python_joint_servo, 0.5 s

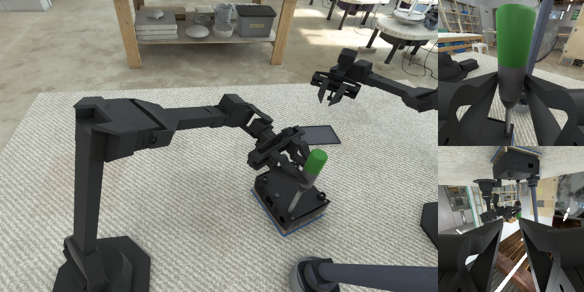R joints 17 53 48 77 122 73, 450 -177 182, -77 64 -9, -64 -77 0, 22. L joints 53 22 94 80 93 63, 147 21 226, -86 -49 -14, -49 87 -1, 32. Camera -121 261 625, 67 -13 -73, -14 -99 5
right.servo_j([0.290, 0.929, 0.840, 1.338, 2.122, 1.281])
right.gripper.move(0.022)
left.servo_j([0.925, 0.380, 1.641, 1.393, 1.625, 1.101])
left.gripper.move(0.032)

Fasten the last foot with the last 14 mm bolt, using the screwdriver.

left.servo_j([0.925, 0.388, 1.645, 1.395, 1.625, 1.092])
left.gripper.move(0.027)
